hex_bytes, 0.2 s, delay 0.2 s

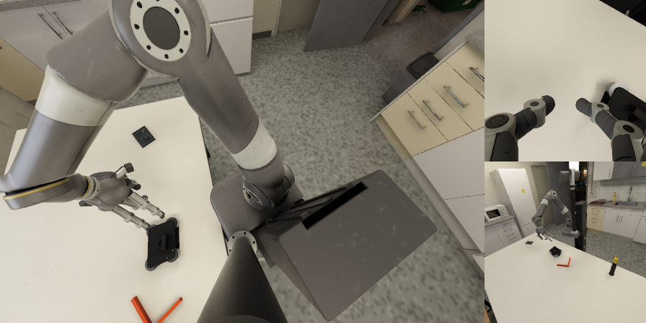R -376 587 115, 11 99 13, 64 4 -77, 30, tips 0 -27 176, 30 125 156, 0 26 178, -30 125 157. Base. Head -30 68. Camera 759, 0 93 37, 100 0 0

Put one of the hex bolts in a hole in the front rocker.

8005C681177F81EAFBCDC800800800800800800800800800800800800800800800800800
